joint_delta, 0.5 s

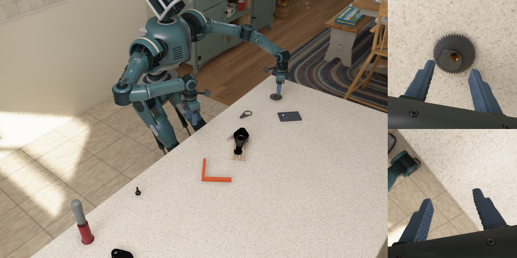R joints 77 72 -83 128 -96 88 -4, 350 -281 132, 1 1 -100, 87 -50 0, 57. L joints 73 39 -80 67 -101 85 -131, 564 290 58, -1 0 -100, -38 93 0, 49. Torso joints 357. Base. Camera 1195 -1485 1199, -45 65 -61, 84 54 -4

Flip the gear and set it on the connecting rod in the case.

L483489495486493479498500 B500500500
